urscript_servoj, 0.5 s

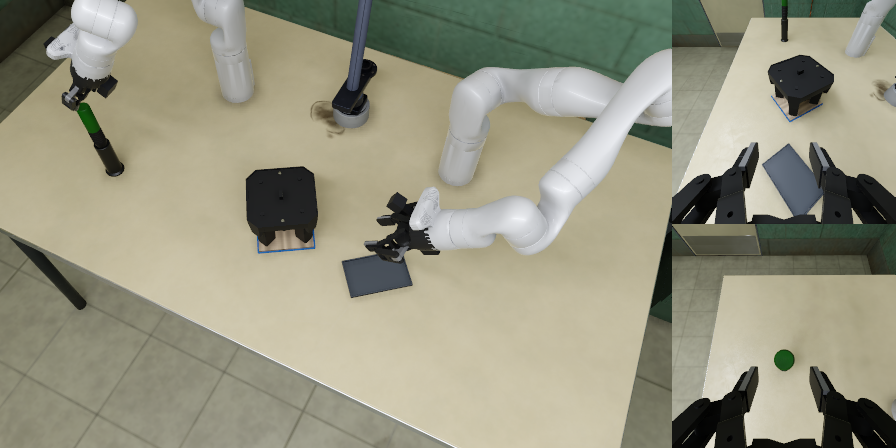R joints 0 14 -8 103 36 72 67, 440 -448 1050, 0 -53 -85, -100 0 -1, 57. L joints -65 51 -70 106 -3 55 95, 445 264 985, 0 -76 -64, -100 0 0, 56. Camera 1017 433 1987, -47 -22 -85, -43 90 1
servoj([0.0010, 0.2505, -0.1466, 1.7951, 0.6282, 1.2528, 1.1752]) # right
rq_move(86) # right
servoj([-1.1320, 0.8978, -1.2262, 1.8485, -0.0519, 0.9606, 1.6587]) # left
rq_move(87) # left

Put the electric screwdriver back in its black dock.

servoj([0.0003, 0.2507, -0.1461, 1.7907, 0.6281, 1.2594, 1.1775]) # right
